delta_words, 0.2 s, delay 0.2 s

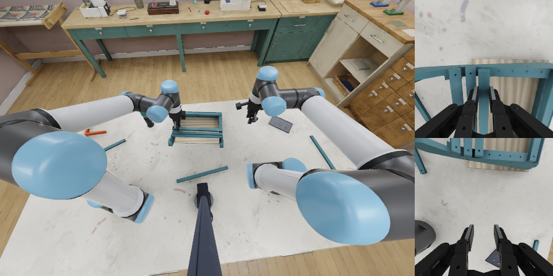R 237 648 502, 0 100 1, -3 -1 100, 36. L -175 722 496, -3 100 -6, 2 6 100, 18. Camera 847, 0 87 50, 100 0 0

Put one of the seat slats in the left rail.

R right 0 L down 5 tipaway 0 close 18
